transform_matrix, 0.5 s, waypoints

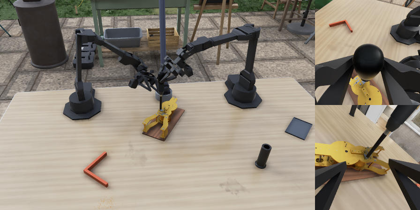R 128 -74 141, 84 37 -39, 54 -65 53, 66. L 220 -47 264, 23 -73 -65, -95 -31 1, 34. Camera 1282 -183 918, -79 9 -60, 11 99 0
right matrix: 0.060 0.540 0.839 0.128 0.656 -0.655 0.374 -0.074 0.752 0.529 -0.394 0.141; gripper: 0.066
left matrix: 0.211 -0.951 0.227 0.220 -0.613 -0.309 -0.727 -0.047 0.762 0.014 -0.648 0.264; gripper: 0.034

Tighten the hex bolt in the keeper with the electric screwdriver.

right matrix: 0.068 0.539 0.840 0.128 0.658 -0.657 0.368 -0.073 0.750 0.527 -0.399 0.141
left matrix: 0.212 -0.949 0.231 0.220 -0.603 -0.313 -0.733 -0.047 0.769 0.016 -0.639 0.265; gripper: 0.024
